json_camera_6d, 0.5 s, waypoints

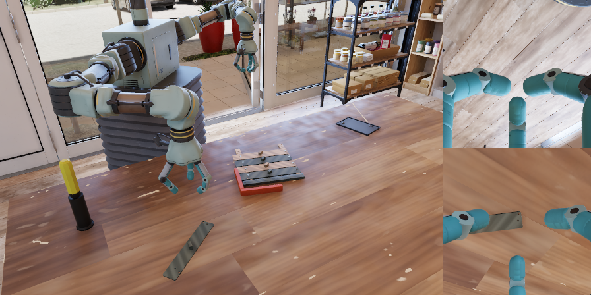R -89 103 912, 5 86 50, 89 -26 37, 60, tips 0 -38 140, 33 19 141, -33 19 140. L 121 -353 1581, 5 87 49, -98 13 -13, 15, tips 0 15 132, 13 -8 133, -14 -8 133. Base. Camera 654, -5 -87 -49
{"right": {"position": [-0.089, 0.103, 0.912], "rotation": [-0.453, -0.427, 0.783, 0.890, -0.265, 0.370], "gripper": 0.060, "thumb": [0.000, -0.038, 0.140], "index": [0.033, 0.019, 0.141], "middle": [-0.033, 0.019, 0.140]}, "left": {"position": [0.121, -0.353, 1.581], "rotation": [0.172, 0.476, -0.862, -0.984, 0.128, -0.126], "gripper": 0.015, "thumb": [0.000, 0.015, 0.132], "index": [0.013, -0.008, 0.133], "middle": [-0.014, -0.008, 0.133]}, "base": [0.000, 0.000, 0.000]}

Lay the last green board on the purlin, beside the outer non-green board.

{"right": {"position": [-0.094, 0.129, 0.882], "rotation": [0.344, -0.482, 0.806, 0.938, 0.133, -0.321], "gripper": 0.060, "thumb": [0.000, -0.038, 0.140], "index": [0.033, 0.019, 0.140], "middle": [-0.033, 0.019, 0.140]}, "left": {"position": [0.121, -0.353, 1.581], "rotation": [0.172, 0.476, -0.863, -0.984, 0.129, -0.126], "gripper": 0.015, "thumb": [0.000, 0.015, 0.132], "index": [0.013, -0.008, 0.133], "middle": [-0.014, -0.008, 0.133]}, "base": [0.000, 0.000, 0.001]}
